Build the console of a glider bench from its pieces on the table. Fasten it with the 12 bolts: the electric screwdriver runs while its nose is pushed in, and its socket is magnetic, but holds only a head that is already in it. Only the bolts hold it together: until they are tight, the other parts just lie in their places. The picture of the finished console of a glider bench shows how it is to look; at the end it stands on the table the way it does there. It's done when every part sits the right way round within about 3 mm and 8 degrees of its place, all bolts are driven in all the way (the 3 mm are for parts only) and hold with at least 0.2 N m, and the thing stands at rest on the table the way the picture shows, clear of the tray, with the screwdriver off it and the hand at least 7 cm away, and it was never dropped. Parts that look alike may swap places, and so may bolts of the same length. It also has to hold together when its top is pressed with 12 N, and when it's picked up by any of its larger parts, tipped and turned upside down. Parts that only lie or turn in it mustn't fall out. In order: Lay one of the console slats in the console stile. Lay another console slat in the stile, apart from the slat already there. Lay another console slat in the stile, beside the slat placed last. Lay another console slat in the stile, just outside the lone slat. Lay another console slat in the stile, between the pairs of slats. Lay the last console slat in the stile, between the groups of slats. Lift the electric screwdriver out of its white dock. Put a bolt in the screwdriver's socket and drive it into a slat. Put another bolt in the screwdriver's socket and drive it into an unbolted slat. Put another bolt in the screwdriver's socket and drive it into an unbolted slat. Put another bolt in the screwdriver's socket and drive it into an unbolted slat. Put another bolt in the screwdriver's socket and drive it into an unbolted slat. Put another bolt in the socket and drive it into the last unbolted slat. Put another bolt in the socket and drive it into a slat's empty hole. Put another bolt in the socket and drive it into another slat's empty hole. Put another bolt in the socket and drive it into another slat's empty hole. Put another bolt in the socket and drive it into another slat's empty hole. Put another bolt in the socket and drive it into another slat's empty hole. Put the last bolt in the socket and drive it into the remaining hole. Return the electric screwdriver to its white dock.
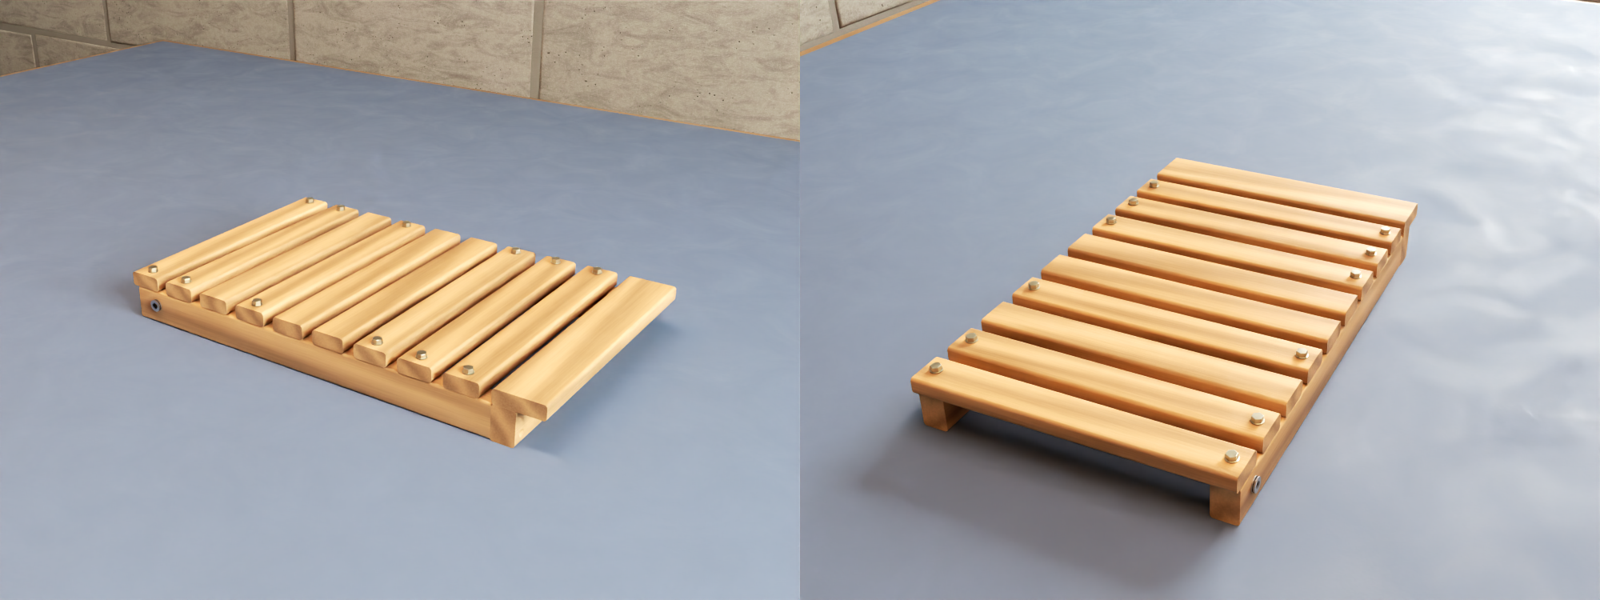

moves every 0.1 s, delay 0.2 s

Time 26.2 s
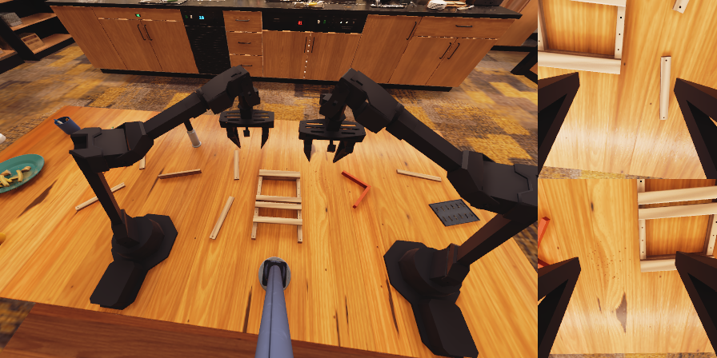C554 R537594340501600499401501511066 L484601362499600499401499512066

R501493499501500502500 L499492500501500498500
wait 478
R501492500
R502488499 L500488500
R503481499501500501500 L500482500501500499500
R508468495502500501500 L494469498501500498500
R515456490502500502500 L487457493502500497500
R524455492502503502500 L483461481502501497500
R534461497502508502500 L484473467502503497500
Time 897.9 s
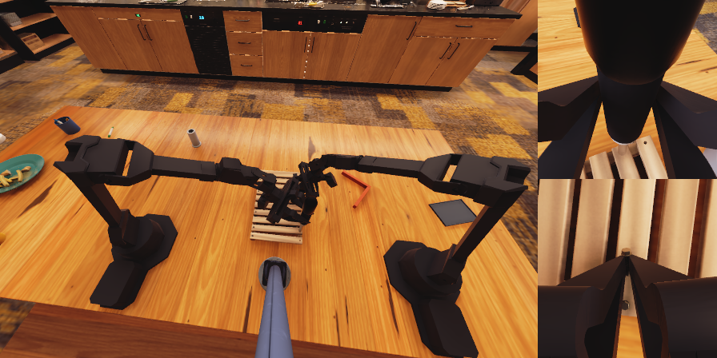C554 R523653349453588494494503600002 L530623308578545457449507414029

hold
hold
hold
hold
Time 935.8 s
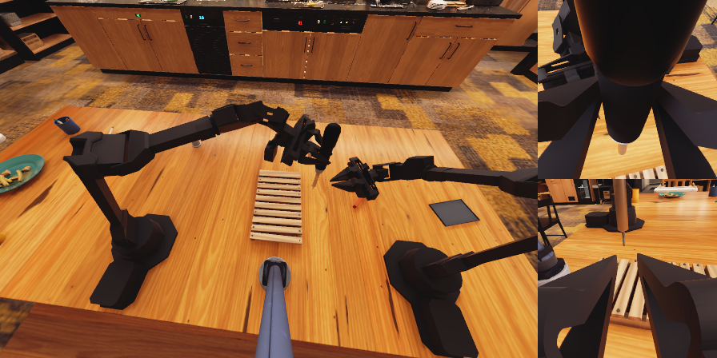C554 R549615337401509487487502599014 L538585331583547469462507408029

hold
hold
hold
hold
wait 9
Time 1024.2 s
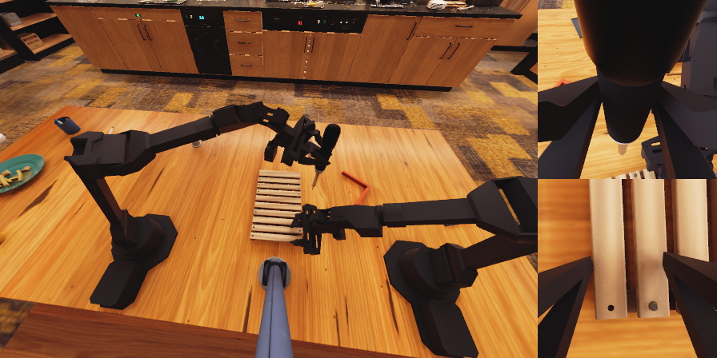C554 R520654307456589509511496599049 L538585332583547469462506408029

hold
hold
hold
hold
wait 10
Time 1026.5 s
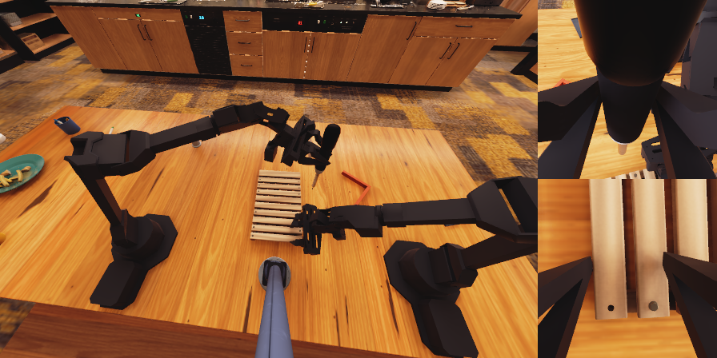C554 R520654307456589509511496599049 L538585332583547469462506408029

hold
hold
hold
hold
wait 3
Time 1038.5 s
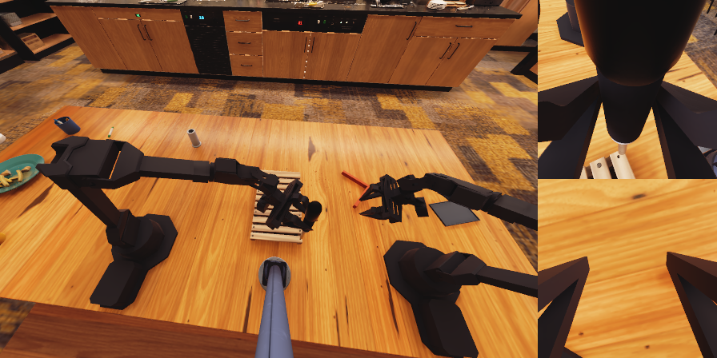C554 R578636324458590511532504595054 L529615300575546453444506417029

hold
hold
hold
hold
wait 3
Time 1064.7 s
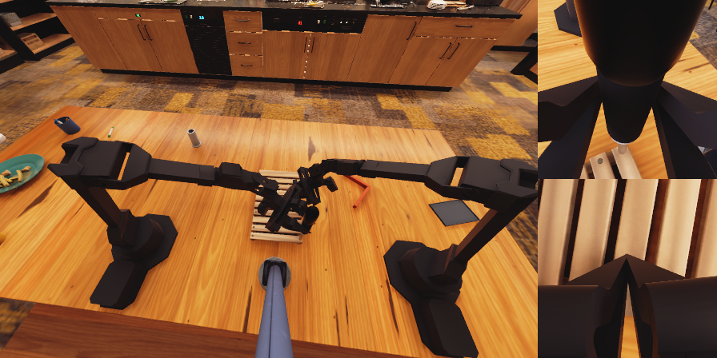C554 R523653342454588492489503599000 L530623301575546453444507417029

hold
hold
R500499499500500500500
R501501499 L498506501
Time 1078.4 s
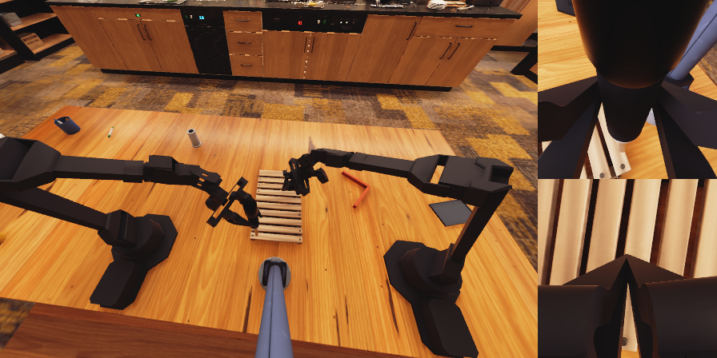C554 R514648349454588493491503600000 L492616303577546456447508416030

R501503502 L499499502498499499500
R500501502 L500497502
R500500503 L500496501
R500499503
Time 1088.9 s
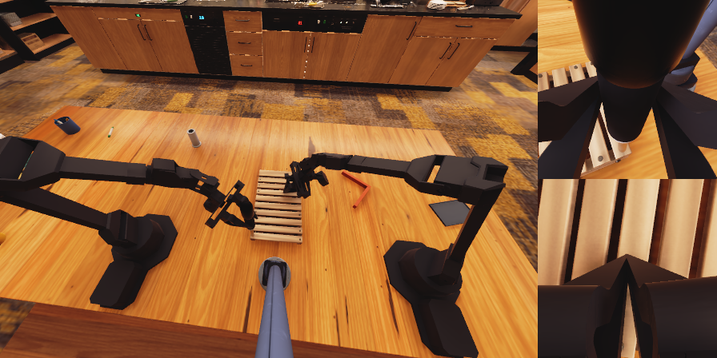C554 R516653350454588493491503600000 L489622304577547456448506415030

L498507501
L498507501
L498507500
L498507500
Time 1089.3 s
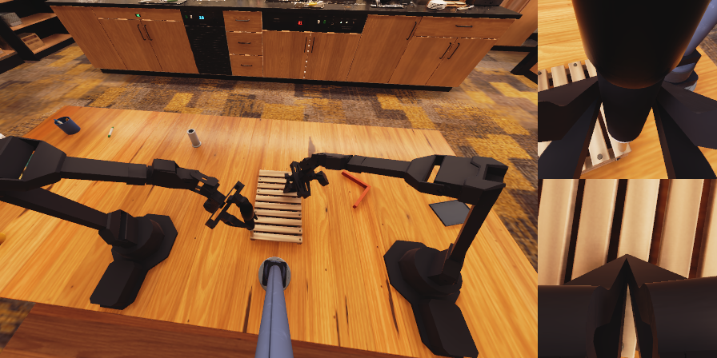C554 R516653350454588493491503600000 L488623304577547457448506415030

hold
hold
hold
hold
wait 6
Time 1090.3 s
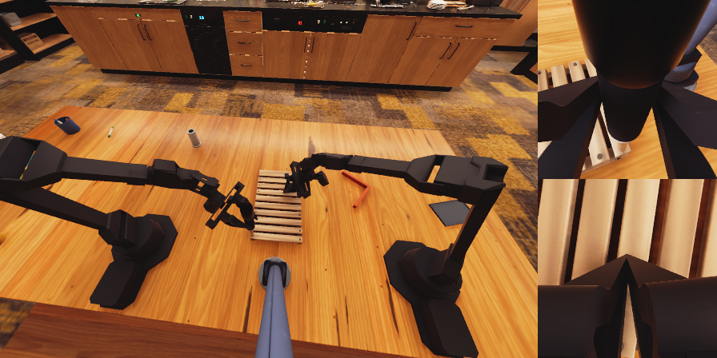C554 R516653350454588493491503600000 L488624304577547457448506415030

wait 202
L499500500501500501500
L503484500501500498500
L505466501501500496500
L504453500
L504442505501499495500
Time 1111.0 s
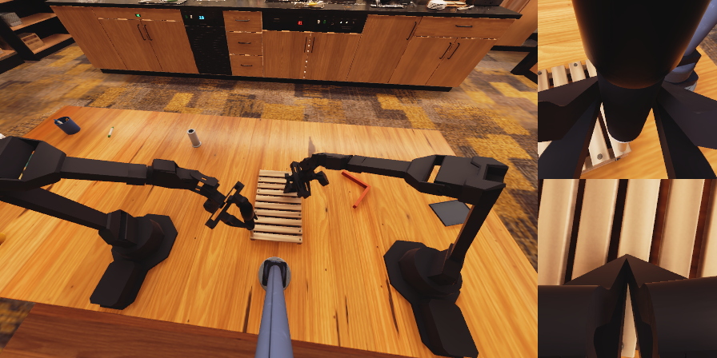C554 R516653350454588493491503600000 L488623304577548457448506415030

L505439519502496494500
L506447537503492495500
L507458556502487496500
R502497500500500500500 L506466566502484497500
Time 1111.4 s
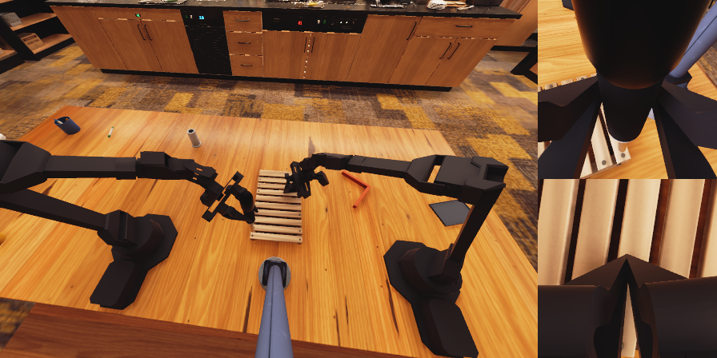C554 R516653350454588493491503600000 L489611307577548458450505414030

R499479502502500502500 L504472569502482497500
R497461504503499504500 L502477569502482498500
R500449505505497504500 L499479569502482498500
R505442509508494504500 L495479571502482498500
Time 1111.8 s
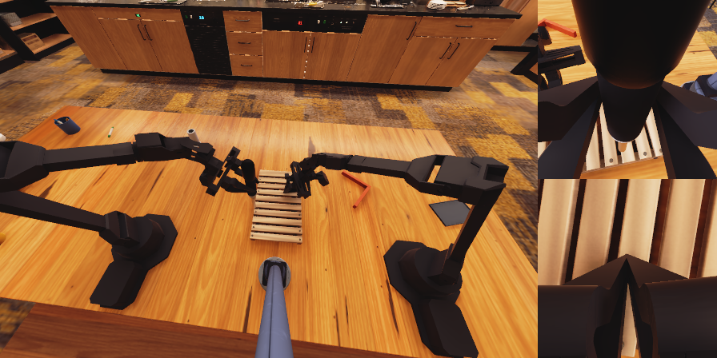C554 R516653349454589493491503600000 L490604326583548472466506406030

R520450513512486501500 L490479572502481498500
R534461517516479499500 L486478572502481498500
R544467520519473497500 L483477571502482497500
R550471519519471496500 L480476570502482497500
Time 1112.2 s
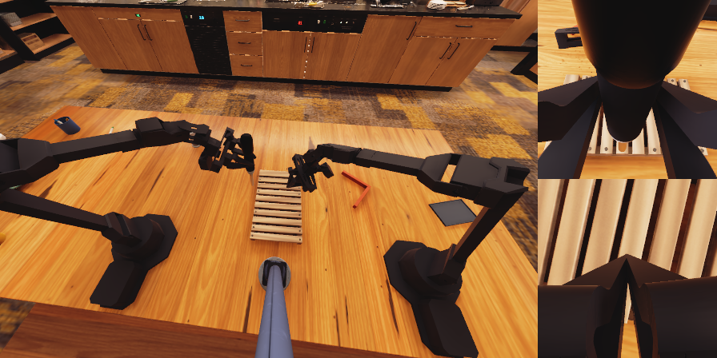C554 R520643350455589493480498598000 L488602348587549489485506401030

R552473516518470495500 L476477569502483497500
R553474514518469494500 L472477567502483498500
R555474512517469493500 L469478565502483498500
R557475511516468493540 L465479564502483498500
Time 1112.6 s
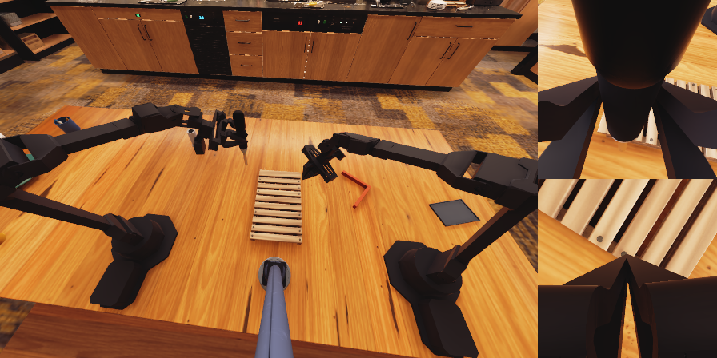C554 R535638356463593496448483584000 L481598369587549507504506400030

R559475509515468492500 L462479562502483498500
R561476507513468492500 L459480560503483498500
R560476504512468491500 L457480558503483498500
R559476502511467491500 L454480555503483498500
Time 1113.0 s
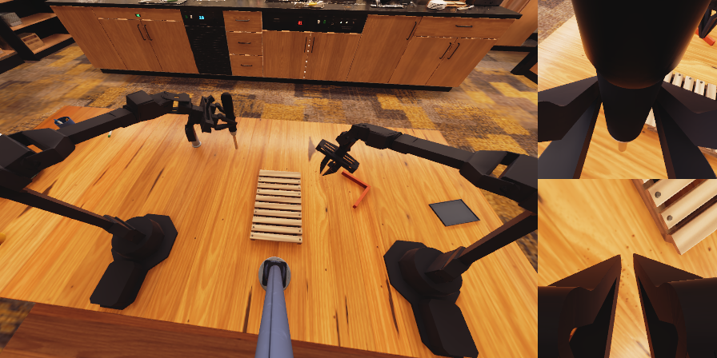C554 R553634359472596499420478555013 L470596389584549523523506403030

R559477499510467491500 L452481553503483498500
R559478496508467491500 L449481550503483498500
R558479494507469491500 L447481548503484499500
R554480492505471491500 L445480545503484499500
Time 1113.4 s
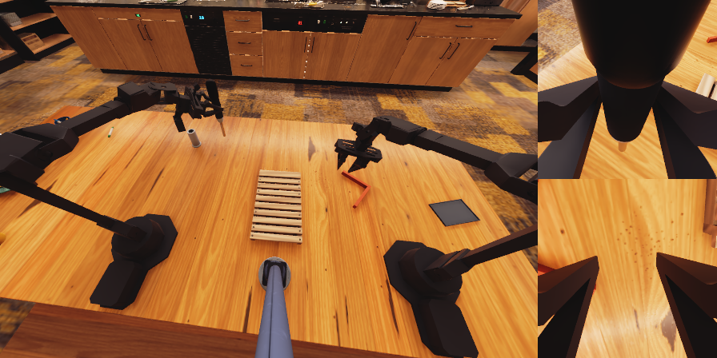C554 R572629360483599500403483518040 L455594406578549538541506409030

R547482491504474492500 L444480543503484499500
R540484491503478493500 L442481541503483499500
R531486492502483495500 L439483538503483499500
R523488493502488496500 L436485536504483499500
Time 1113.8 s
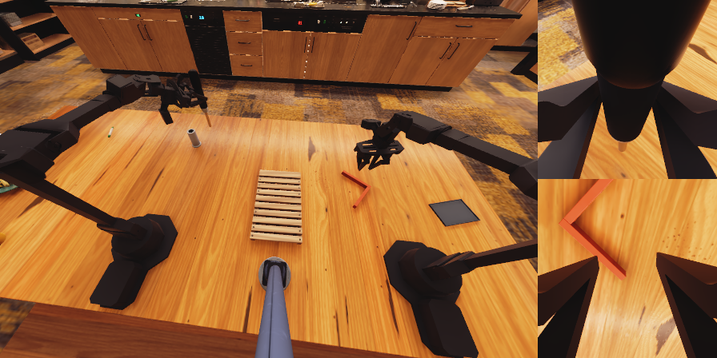C554 R588626358493600499402493484040 L438592420570549551556506417030

R514490496 L434487534504483499500
L438493529504485499500
R502492500 L455508519503489499500
R499493502 L473522510503493498500
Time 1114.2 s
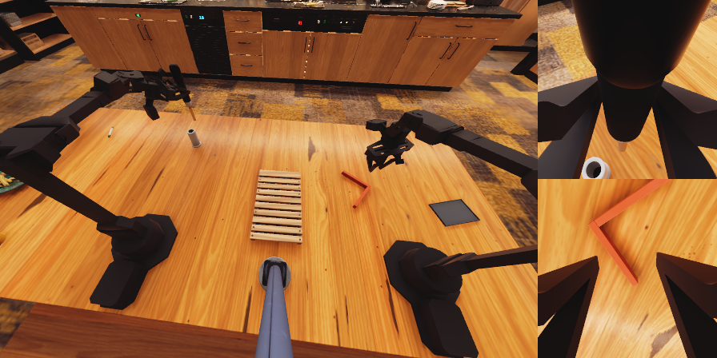C554 R595624356498600498404497471040 L418592431560549563570506429030

L490529504
R499493502 L498530501
L500524500
L500521500
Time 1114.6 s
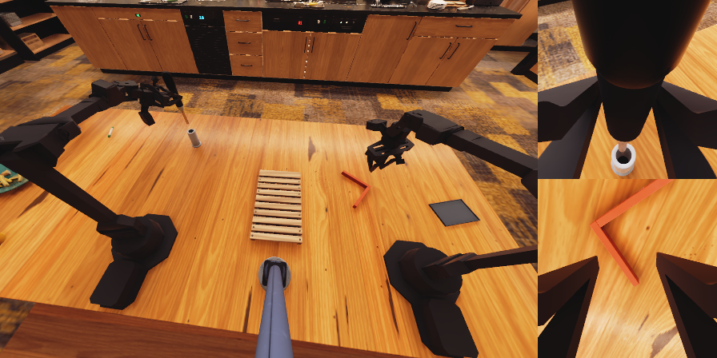C554 R595624356498600498404498471040 L408601434555549568575507434030

L500522501
L500525502
L500527503
L500527503
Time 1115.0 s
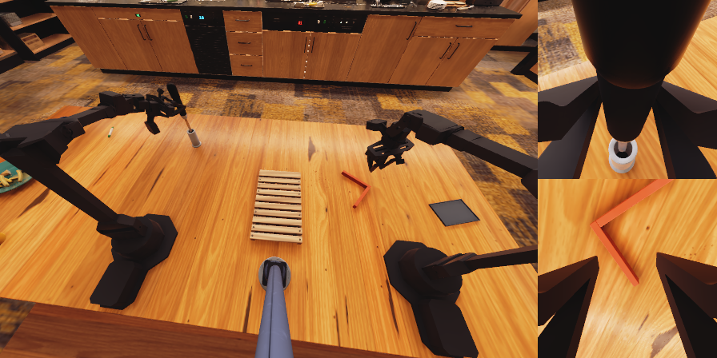C554 R595624356498600498404498471040 L409611434556548568575507434030

L500526502
L500523502502499498500
L500518502
L500512502
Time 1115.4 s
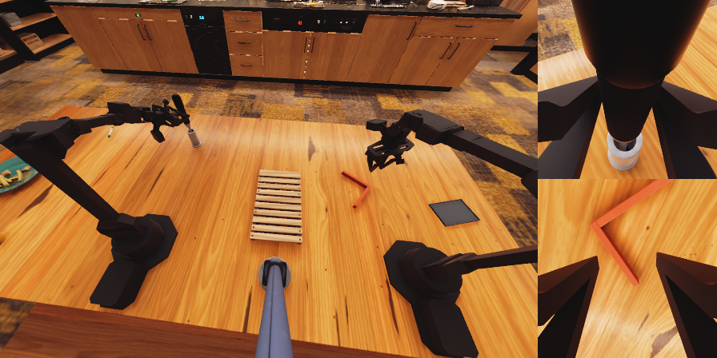C554 R595624356498600498404498471040 L409622434556548568575507434030

L499506502
L499502502
L499499502
L499497502
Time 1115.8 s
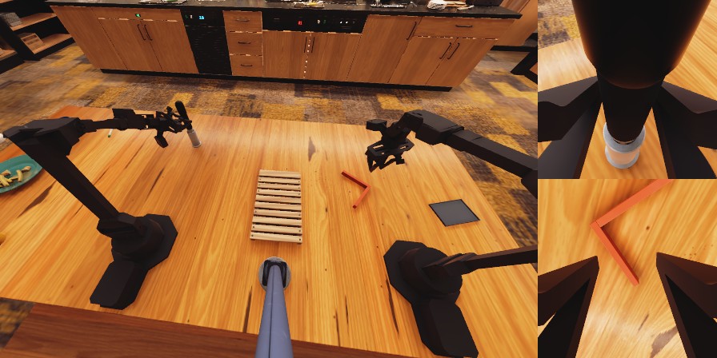C554 R595624356498600498404498471040 L409628434556548568575506434030

hold
L499493502502499499530
L500487503503499499500
L500484503504499499500
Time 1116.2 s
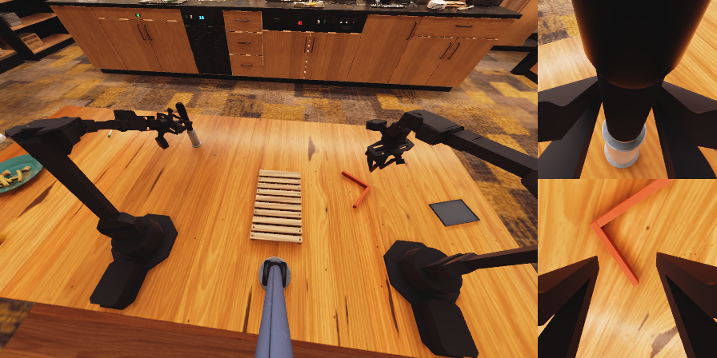C554 R595624356498600498404498471040 L409629434556547568575506434030

L500484503
hold
hold
L499485500
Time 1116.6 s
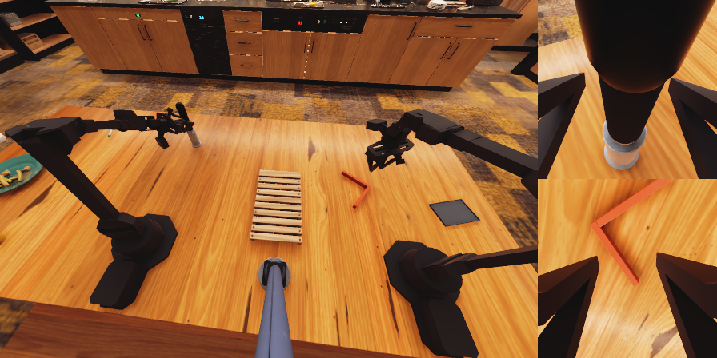C554 R595624356498600498404498471040 L409629434556547568575506434059

L495486493503500501500
L489487484
L483486476
L478484471
L474480467
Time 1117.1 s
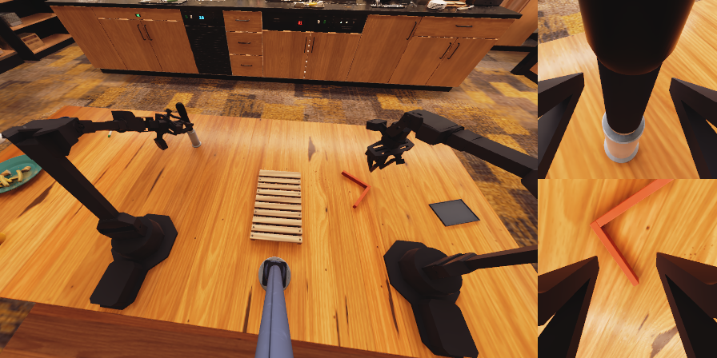C554 R595624356498600498404498471040 L407629432556547568575506434060

L473476465
L475473466
L479474470
L485477475502501501500
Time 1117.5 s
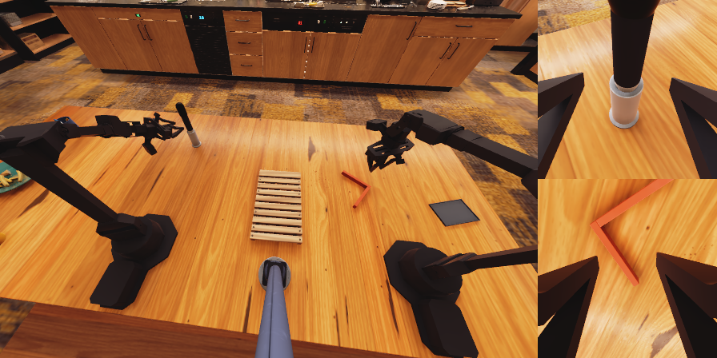C554 R595624356498600498404498471040 L399626422555547569575506435060

L490481482
L494486490
L498489497
L499491500502500500500
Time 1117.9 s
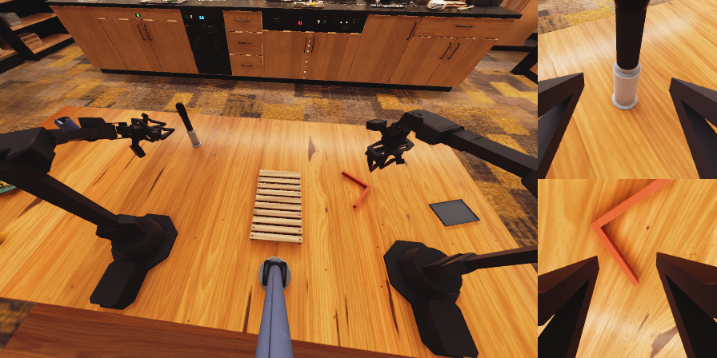C554 R595624356498600498404498471040 L394622415556547569575507434060

hold
hold
hold
hold
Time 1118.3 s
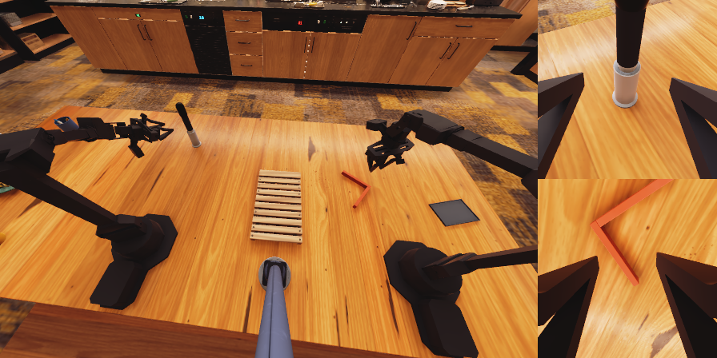C554 R595624356498600498404498471040 L393622414556547568575507434060

hold
hold
hold
hold
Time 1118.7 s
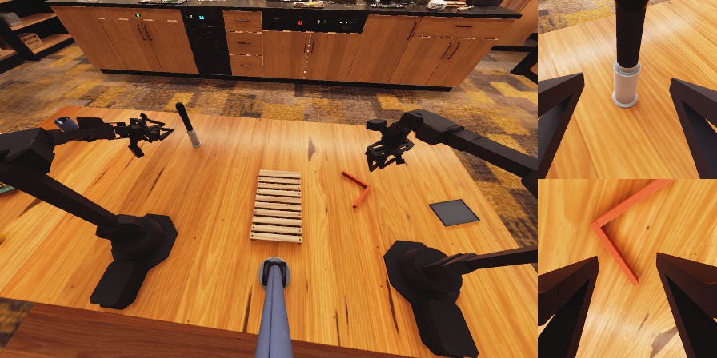C554 R595624356498600498404498471040 L393622414556547568575507434060

hold
hold
hold
hold
hold
hold
hold
hold
hold
hold
hold
hold
hold
hold
hold
hold
hold
hold
hold
hold
hold
hold
hold
hold
hold
hold
hold
hold
hold
hold
hold
hold
hold
hold
hold
hold
hold
hold
hold
hold
hold
hold
hold
hold
hold
hold
hold
hold
hold
hold
hold
hold
hold
hold
hold
hold
hold
hold
hold
hold
hold
hold
hold
hold
L500491501
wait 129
R499494502502500501500
hold
hold
hold
hold
hold
hold
hold
hold
hold
hold
hold
hold
hold
hold
hold
hold
hold
hold
hold
hold
hold
hold
hold
hold
hold
hold
hold
hold
hold
hold
hold
hold
hold
hold
hold
hold
hold
hold
hold
hold
hold
hold
hold
hold
hold
L500492501
done
